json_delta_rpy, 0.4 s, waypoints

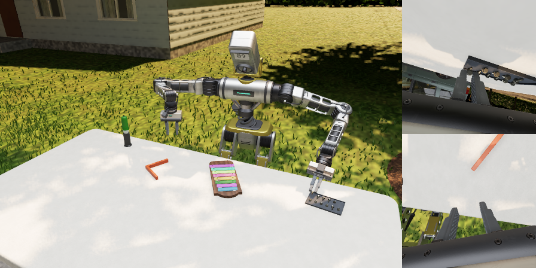R 349 -330 153, 0 0 -100, 31 -95 0, 40. L 454 420 33, 80 -20 -57, 18 98 -9, 11. Base. Camera 1642 364 835, -84 -34 -43, -37 93 -2

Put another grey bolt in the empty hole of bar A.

{"right": {"position": {"x": 0.1, "y": 0.0, "z": 0.0}}, "left": {"position": {"x": 7.1, "y": -46.7, "z": 17.3}, "rotation": {"roll": -5.0, "pitch": 11.0, "yaw": 2.6}, "grip": 0.07}}
